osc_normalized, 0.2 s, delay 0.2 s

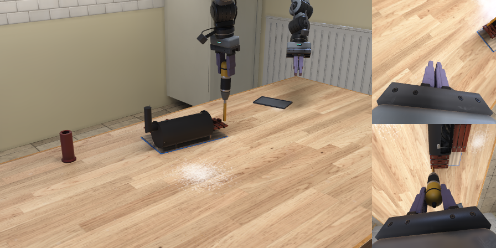R 395 -145 247, 0 11 -99, -100 -1 0, 35. L 409 250 174, 42 -48 -77, -76 -65 -1, 8. Base. Camera 1435 -1183 647, -71 59 -38, 64 77 -1

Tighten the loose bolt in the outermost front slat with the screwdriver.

[0.004, -0.002, -0.017, 0.000, 0.000, 0.000, 1.00, 0.000, 0.000, 0.000, 0.000, 0.000, 0.000, 0.81, 0.000, 0.000, 0.000]
